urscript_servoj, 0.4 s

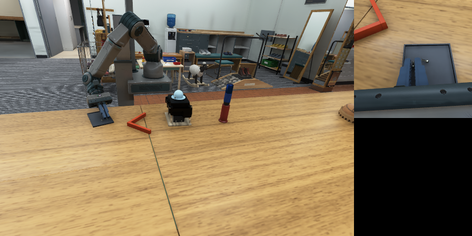R joints 114 57 -36 107 104 75 33, -262 -465 18, 28 -75 -60, -94 -35 0, 6. Torso joints 453. Base. Camera -184 -1333 458, 28 84 -47, 95 -29 6
servoj([1.9943, 0.9986, -0.6348, 1.8674, 1.8186, 1.3050, 0.5719])
rq_move(241)
set_torso([0.453])
set_base([0.000, 0.000, 0.0000])

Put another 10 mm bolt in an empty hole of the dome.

servoj([1.9806, 0.9641, -0.6531, 1.8860, 1.7938, 1.2965, 0.5897])
rq_move(246)
set_base([0.000, 0.000, 0.0004])
